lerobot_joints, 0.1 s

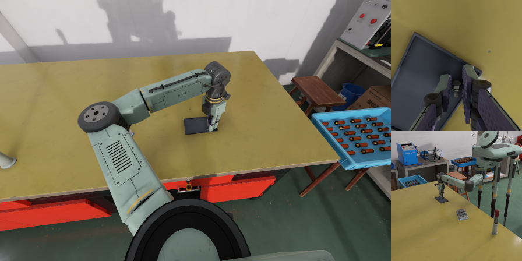R joints -39 89 85 109 -91 -94 167, 683 -129 25, 1 -1 -100, -84 -54 0, 14. Torso joints 583. Base. Camera 232 -8 547, 63 -7 -77, -11 -99 0
{"j1.pos": -38.8, "j2.pos": 89.4, "j3.pos": 85.2, "j4.pos": 109.1, "j5.pos": -90.9, "j6.pos": -94.4, "j7.pos": 166.8, "grip.pos": 11, "t1.pos": 582.7, "forward.pos": 0.0, "left.pos": 0.0, "turn_left.pos": 0.0}

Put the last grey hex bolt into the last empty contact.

{"j1.pos": -38.8, "j2.pos": 89.8, "j3.pos": 84.5, "j4.pos": 109.1, "j5.pos": -91.5, "j6.pos": -94.9, "j7.pos": 166.7, "grip.pos": 7, "t1.pos": 582.7, "forward.pos": 0.0, "left.pos": 0.0, "turn_left.pos": 0.0}
